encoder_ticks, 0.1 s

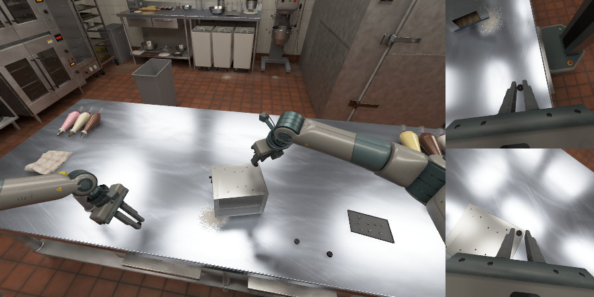R joints 72 28 -81 101 -121 73 40, 676 -44 189, 34 23 -91, 55 -84 0, 28. L joints 48 77 -84 110 -87 48 -67, 416 383 42, 0 -42 -91, -100 0 0, 17. Torso joints 783. Camera 137 15 752, 71 11 -69, 15 -99 0
2865,2368,1122,3194,672,2883,2500,28,2590,2919,1094,3300,1062,2592,1287,17,783

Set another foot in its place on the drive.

2870,2405,1136,3266,701,2957,2608,32,2637,2892,1114,3324,1048,2648,1360,10,782
